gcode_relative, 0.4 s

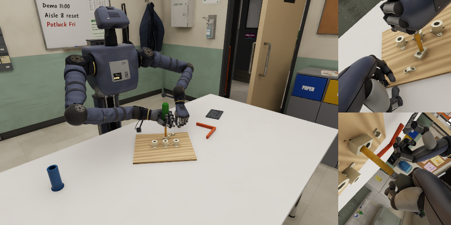R 504 66 128, 99 12 -10, -14 98 -14, 0, tips 37 65 102, 20 35 73, 5 33 73, -9 29 69, -21 28 68. L 422 174 41, -6 -16 -99, -91 41 -1, 4, tips 18 -33 106, 18 -61 108, 6 -44 74, -10 -40 66, -21 -39 59. Camera 1186 -616 624, -66 63 -41, 69 73 0

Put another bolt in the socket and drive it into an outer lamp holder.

T1 G91 G1 X0.0 Y0.2 Z-0.4
T2 G91 G1 X0.0 Y0.1 Z0.0 A0.0 B0.0 C0.0 S3.4
